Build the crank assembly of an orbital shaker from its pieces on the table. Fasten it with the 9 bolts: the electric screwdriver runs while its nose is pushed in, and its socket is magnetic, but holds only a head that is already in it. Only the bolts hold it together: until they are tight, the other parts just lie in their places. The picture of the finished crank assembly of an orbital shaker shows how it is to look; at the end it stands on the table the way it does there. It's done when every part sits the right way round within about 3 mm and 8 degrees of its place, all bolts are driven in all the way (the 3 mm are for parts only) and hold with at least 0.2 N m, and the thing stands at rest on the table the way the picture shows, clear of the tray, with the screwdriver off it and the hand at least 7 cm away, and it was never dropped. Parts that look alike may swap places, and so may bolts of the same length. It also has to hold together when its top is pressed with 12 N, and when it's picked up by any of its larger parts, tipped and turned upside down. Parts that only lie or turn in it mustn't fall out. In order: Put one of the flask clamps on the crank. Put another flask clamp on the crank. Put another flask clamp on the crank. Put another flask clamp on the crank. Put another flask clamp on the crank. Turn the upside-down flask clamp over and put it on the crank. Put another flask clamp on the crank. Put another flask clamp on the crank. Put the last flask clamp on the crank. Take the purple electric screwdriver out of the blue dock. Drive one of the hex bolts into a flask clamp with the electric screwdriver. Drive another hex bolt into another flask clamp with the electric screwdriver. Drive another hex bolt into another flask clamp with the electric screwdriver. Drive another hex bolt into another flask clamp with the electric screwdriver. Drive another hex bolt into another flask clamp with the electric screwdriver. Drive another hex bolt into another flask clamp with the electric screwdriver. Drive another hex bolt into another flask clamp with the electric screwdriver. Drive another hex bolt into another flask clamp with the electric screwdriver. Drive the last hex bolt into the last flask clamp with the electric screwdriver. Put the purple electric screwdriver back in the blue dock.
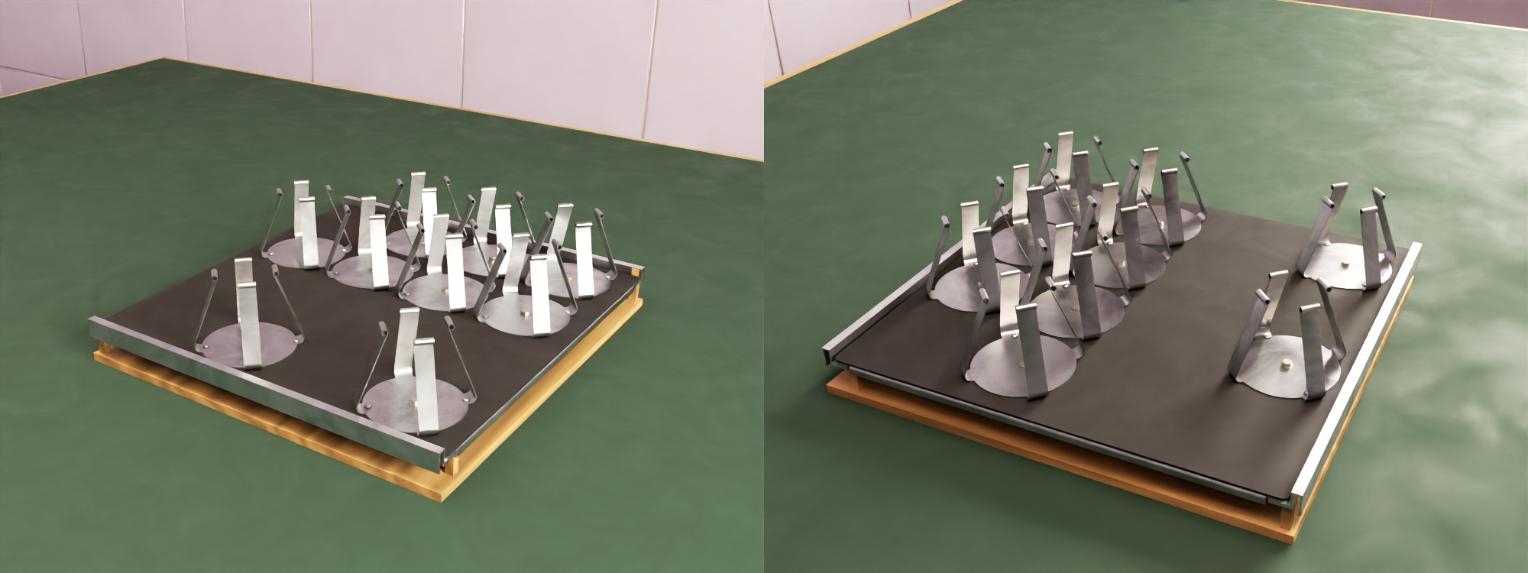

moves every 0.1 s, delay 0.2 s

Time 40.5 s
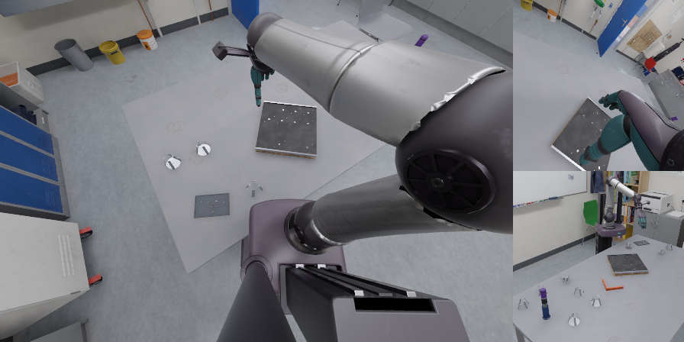C566 R502600370500600500502500600096t515488623i521606624m504606625r487607622l472604602e538524264

R501499499
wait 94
R501496499e500496500
R501489499e500489500
R501480499e500480500
R501471499e500471500
R501465499e500465500
R501460500e500459501
R501458500e500455501
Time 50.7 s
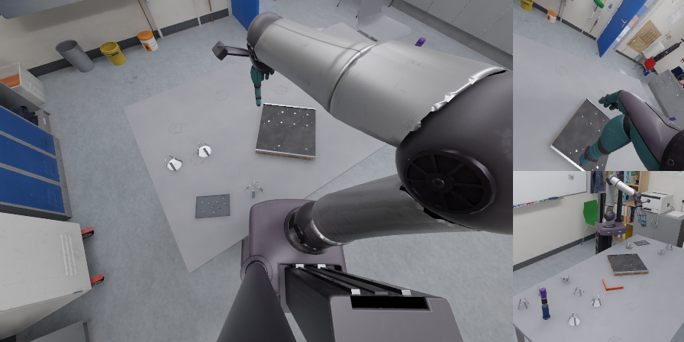C566 R502600370500600500502500600096t515488623i521606624m504606625r487607622l472604602e538524264

R501458499e499452501
R501461499e499451502
R502466499e499452502
R501473499e499457503
R501482499e499465503
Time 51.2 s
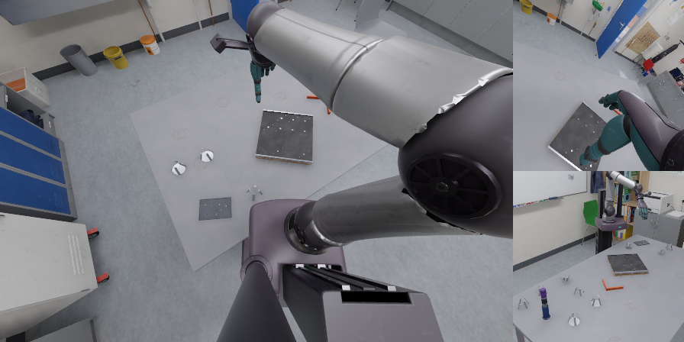C566 R502596370500600500502500600096t515488623i521606624m504606625r487607622l472604602e538524263

Re499475503
hold
hold
hold
hold
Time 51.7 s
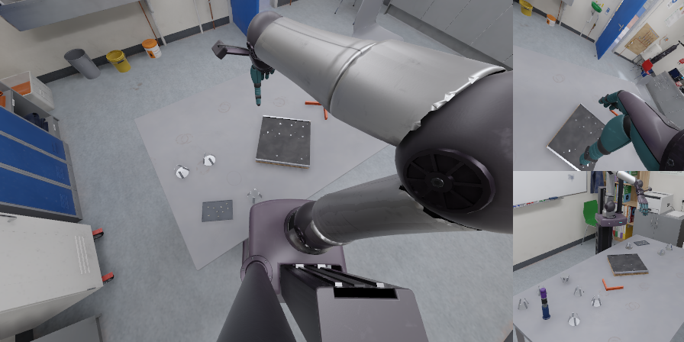C566 R502600370500600500502500600096t515488623i521606624m504606625r487607622l472604602e538524264

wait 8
Ri499500500m500490500r500497501
Ri497500500m500466493r500476499l501488505
Ri495500500m501445471r501442481l505457504
Ri495500500m502450457r502439455l507437481
Rm502471460r503460449l506449455
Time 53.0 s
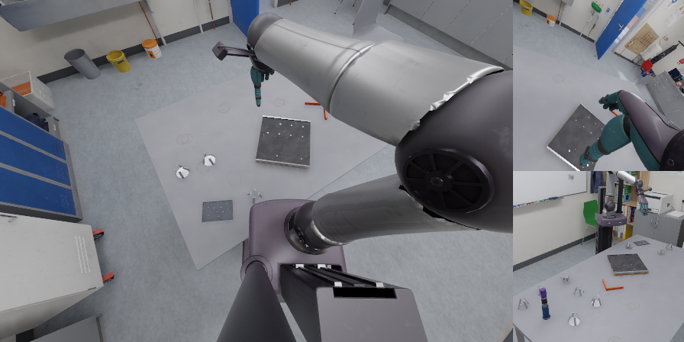C566 R502600370500600500502500600096t515488623i520606624m504594625r487600623l472602603e538524264

Rm501491479r502488463l502476457
Rm501497493l500498476
Rm500500495l501500494
Rr500500498l501500496
Rl501500498
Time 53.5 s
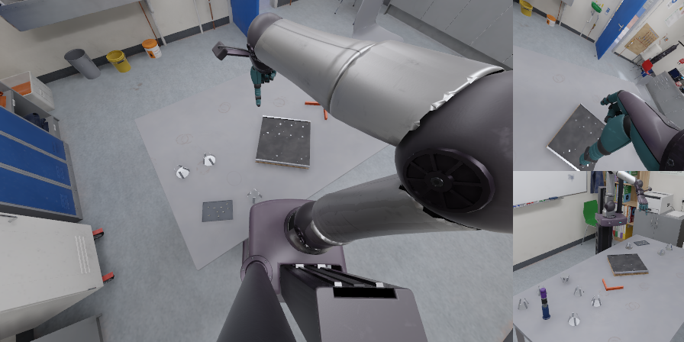C566 R502600370500600500502500600072t515488623i515605624m506544579r490540568l478539564e538524264

Rl500501497
hold
Rl500500499
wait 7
R500500499t500501500i500499500
R496505498500498500500
R489512498500496500500t500504501i500496501
R479524497500493500500
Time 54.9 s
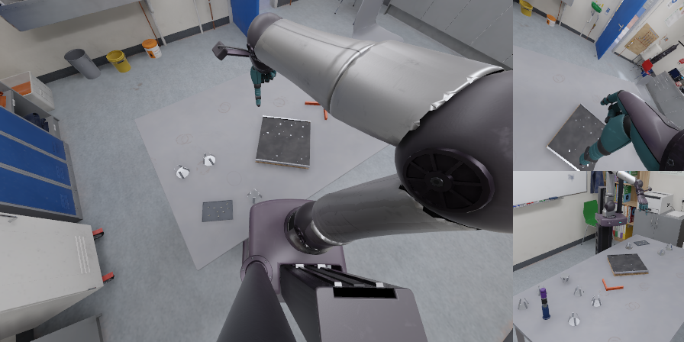C566 R501600370500600500502500600071t515488623i515605624m506544575r490540567l479539560e538524264

R469535496500490500500t500506501i500494501
R461543495500488500500t500508502i500491502m500500499r500500499l500500499
R456546495500487501500t500514503i500485503m500500497r500500497l500500498
R455548495500486501500t501525502i501475502l501500497
R455548495500486501500t501524500i501477500m500500497r500500497
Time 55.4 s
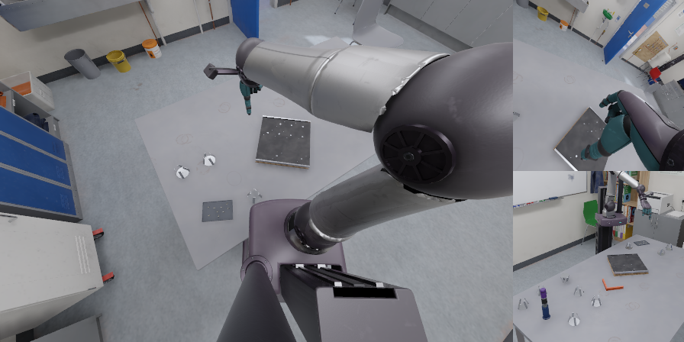C566 R490612369500600500490500600059t515496625i515596626m506544574r490540566l479539559e535524269

R455549495500486500500t501527498i502475497m500500497r500500497l501501497
R455550495501486500500t501524493i502479493m500500497r500500497
R456550495501486501500t499485498i499517499m500500502r500500502l500500503
R457550495500486501500i498525501m500500502r500500502l500500503
R457549495500486501500
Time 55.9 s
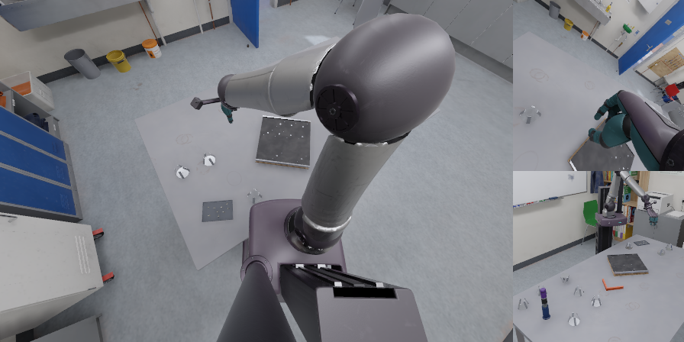C566 R472632368501600500471500596004t516533623i518560623m506544569r490540561l479540555e526527283

R456549496500486501500m500500503r500500502l500500502
R456548495501486501500
R456548494501486501500
R457549494501486500500
R457549494500486500500
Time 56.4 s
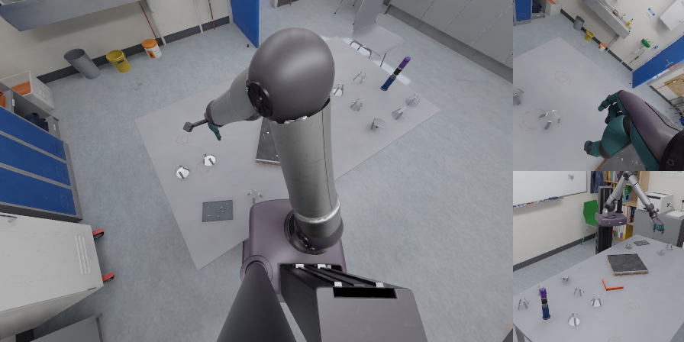C566 R454652366500600500453500588044t515507624i515587626m506544574r490540565l479539560e510535295

R457548495500486500500
R460544496500487501500
R467536496500490501500
R476525497501493501500
R487513497
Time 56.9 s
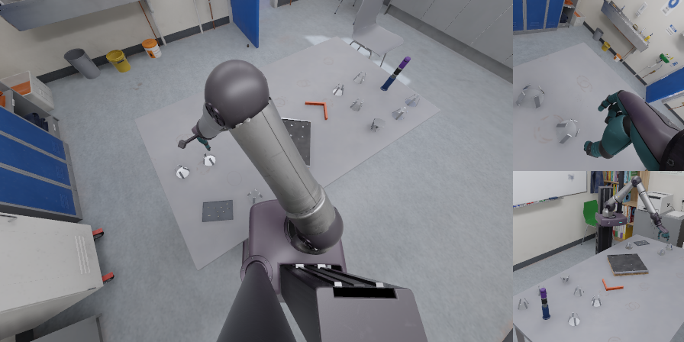C566 R436672365500600499437501577044t515506624i515587626m506544575r490540566l479539560e493549304

R495505499
hold
hold
hold
hold
hold
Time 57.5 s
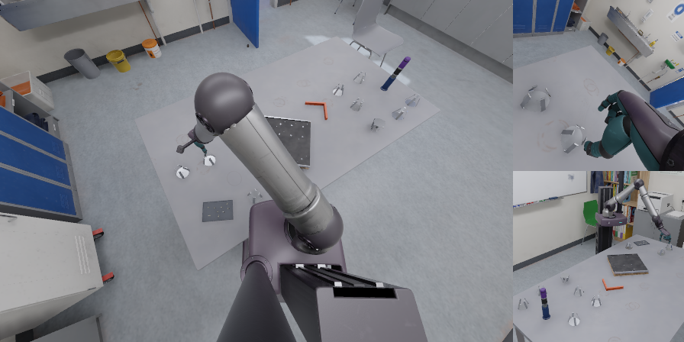C566 R431677364500600500433500574044t515506624i515587625m506544575r490540566l479539560e487555306

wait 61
R501501498500500499500
R502506497502499497500
R502513496505499494500
R503523494509499490500
R504530493513499487500
R504535493514499485500
R504535495514499487500
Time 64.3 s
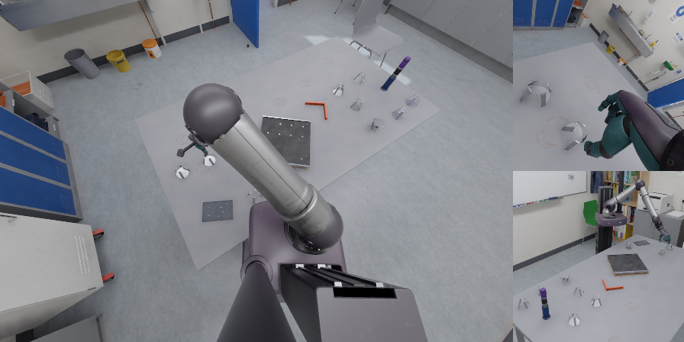C566 R432681364505600504433501574044t515506624i515587625m506544575r490540566l479539560e480558300

R503532497511499490500
R503528498507499494500
R501520499
R501513499
hold
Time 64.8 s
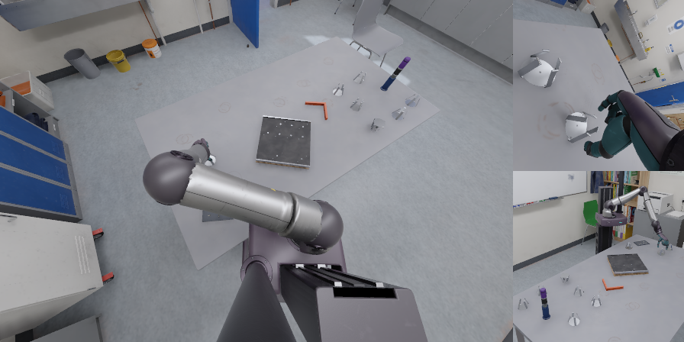C566 R434695363522596520432500573044t515506624i515587626m506544575r490540566l479539560e460576280

R501502499
hold
hold
hold
hold
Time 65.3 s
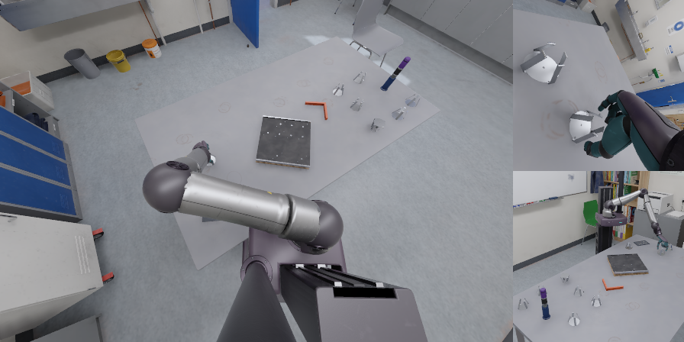C566 R434698363522595521432500573044t515506624i515587625m506544575r490540566l479539560e458581279

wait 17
Rt500512501i500490500
Rt500513501i500488500
Rt500512500i500489500
Rt500509500i500489500
Rt500506500i500495500
Rt500498500i500498500
Rt501502499i501495499m500500498r500501499l500500499
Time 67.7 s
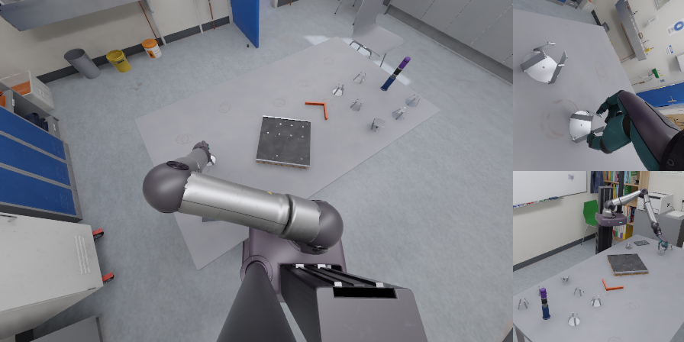C566 R434698363522595521432500573025t515519625i515575626m506544575r490540566l479539560e458581279

Rt501507498i501490498m500500497r500500497l500500497
R501497499t501510498i501489498l501500497
R501490499t501513498i501488498m500500497r500500497
R504482501500502500500i501488498m500500497r500500497l501501497
R511474504500506500500m500500497
R523471510500513500500m500500497r500500497
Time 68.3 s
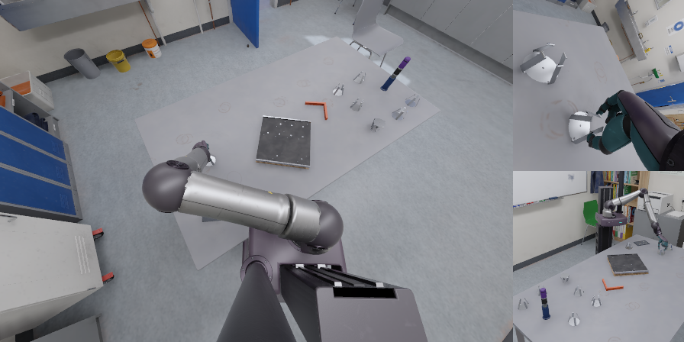C566 R434697363522595521432500573023t515520624i515572625m506544571r491540562l479539557e458580279

R537473517500522500500m500500497r500500497l500500498
R549479524500529500500t500512498m500500497l500500498e512482515
R556483529500533500500m500500497r499501498l500500498
R559486531500535500500m500500497l500501498
R561487532500536499500r499501499
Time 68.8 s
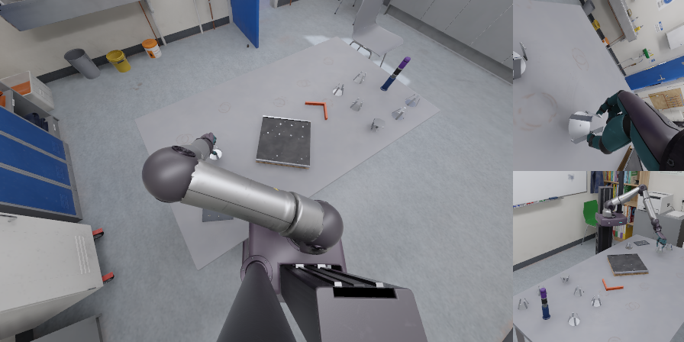C566 R446687368527595514452500588023t515520624i515572625m506544566r491540558l479540553e463571281

R562487531500536499500m500501498r500501499l500501499
R562486531500536499500r500501499l500501499
R561486530500536500500
R561487531500536500500r500502499
R560487531500535500500
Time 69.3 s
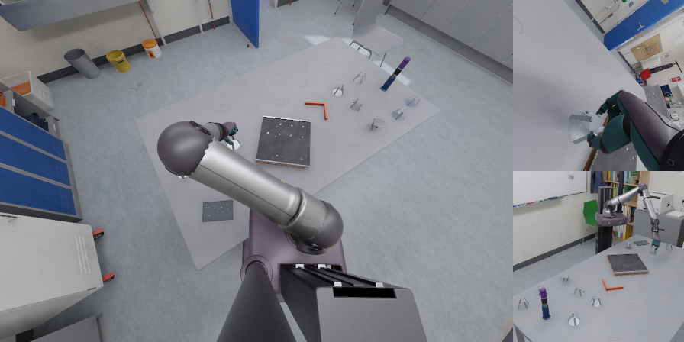C566 R471682381531595499500500600023t515520624i515572625m506545563r490541557l478542551e468568292

R562488531500535499500
R563487530500536499500
R563486530500536499500
R562486530500535500500
R559488529500533500500
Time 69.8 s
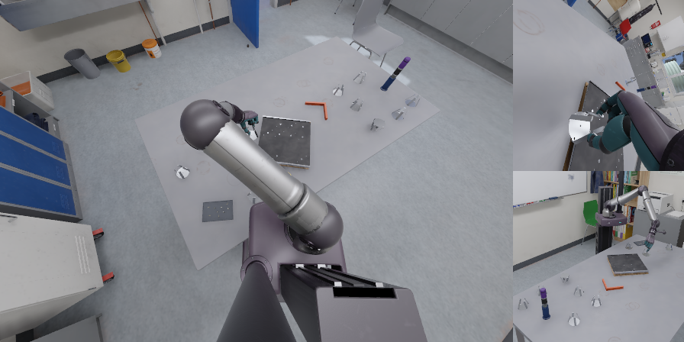C566 R496678393527595485549500587023t515520624i515572625m506545563r490543556l478542551e475569307

R552491524500528500500
R538495517500521500500
R523498510500513500500
Rt501511498
R505499501
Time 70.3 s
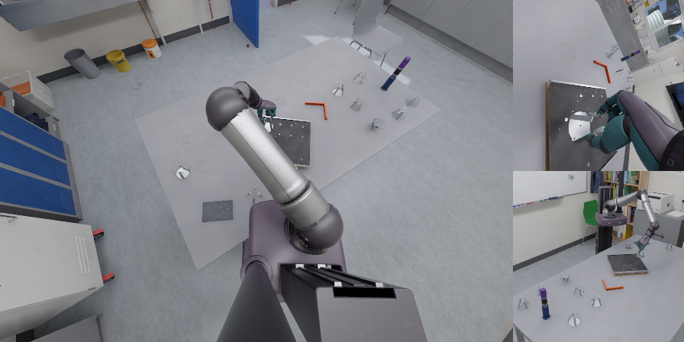C566 R516674402519595475579501561023t515520624i515572625m506545563r490543556l478542551e484574321

hold
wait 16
R501500500501500500500
R500502501501500499500
R499505502
R498509503502500498500
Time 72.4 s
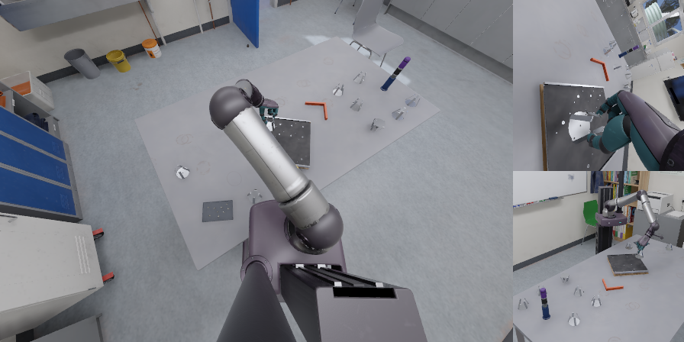C566 R517674403518595474581500558023t515520624i515572625m506545563r490543556l478542551e485575323

R498515503
R498520503
R500524502501499499500
R501526501
R502524499
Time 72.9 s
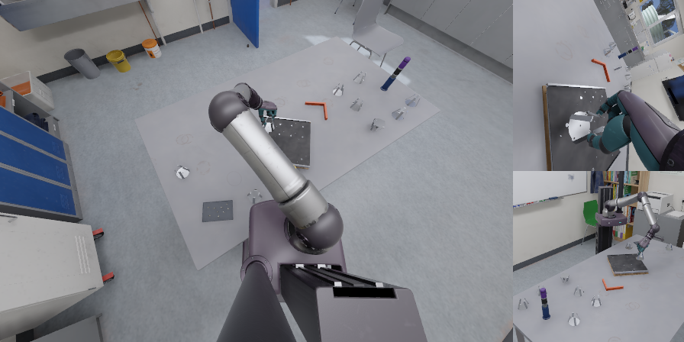C566 R517679405520595476581498558023t515520624i515572625m506545563r490543556l478542551e484580325

R501518499
R501511499
hold
hold
hold
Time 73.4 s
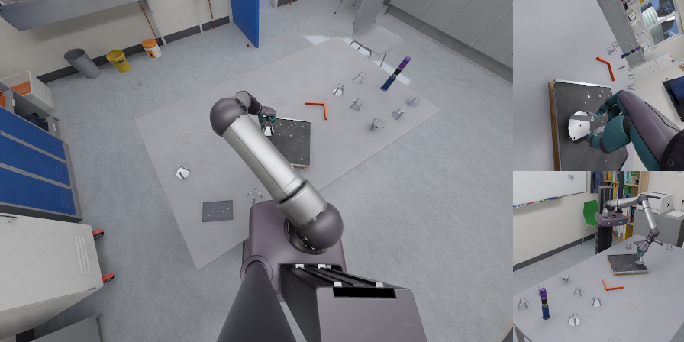C566 R517687405521595477581497559023t515520624i515572625m506545563r490543556l478542551e483586326

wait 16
R501501499
R501503499
R501505499
R501507499500501500500
R501506500
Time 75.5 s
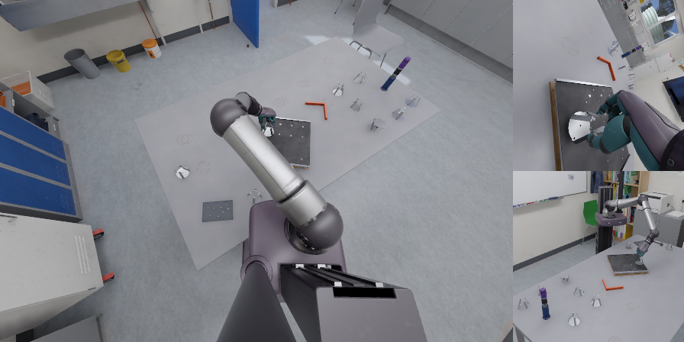C566 R517689405521595477581497559023t515520624i515572625m506545563r490543556l478542551e483587327

R501505500
R501504500t502511498
hold
hold
Rt501511498
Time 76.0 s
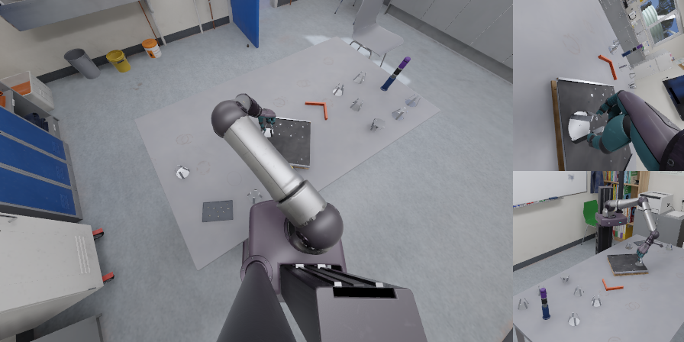C566 R517691405521595477581497558023t515520624i515572625m506545563r490543556l478542551e483589328

hold
Ri501488498
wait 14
Rt501506499i501494499
Rt499500500i500499500
Rt500498500i500502500
Rt500496500i500504500
Rt500490500i500511500m500499503r500499502l500499501
Rt500486500i500515500m500499507r500497503l501497503
Rt500491500i500510500m500498508r500498506l500499504
Rm500499507r500499504l500499503
Ri500499500m500500505r500500503l500501504
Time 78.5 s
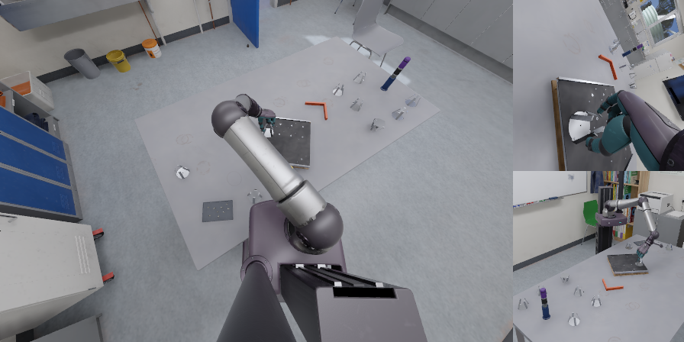C566 R517692405521595477581497558038t515511624i515583626m506544566r490542557l478541552e483589328

Rt500501500r500500502l501499504
Rr500500502l501499504
Rr500500502
Rr500500502
Rr500500502
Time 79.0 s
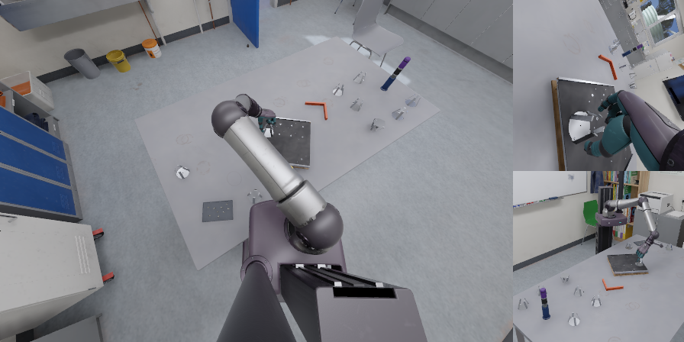C566 R517691406521595477581497558043t515507624i515586626m506543574r490540563l479539559e483589328

Rr500500502
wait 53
R500498499
R500493498
R498486497500499501500
R491479493501497501500
R481476488501493501500t500501500
R466480480502489502500t501506500i501496500m500500499r500500499l500500499
